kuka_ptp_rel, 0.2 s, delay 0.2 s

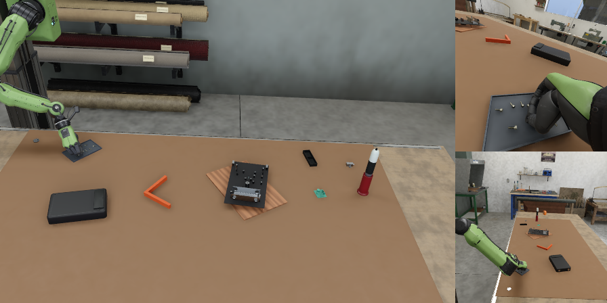R joints -31 52 102 -51 114, 348 -490 759, 33 9 -94, 32 -95 2, 0, tips 18 39 106, 19 52 108, 6 44 68, -10 40 60. Torso joints 717. Base. Camera 1016 -2000 1953, 0 80 -60, 100 4 4

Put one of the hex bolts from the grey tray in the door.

PTP_REL {A1 -0.88, A2 1.26, A3 1.25, A4 -0.72, A5 1.40}
SET_middle({middle_x 0.0, middle_y 0.1, middle_z -1.9})
SET_ring({ring_x 0.0, ring_y 0.6, ring_z -1.0})
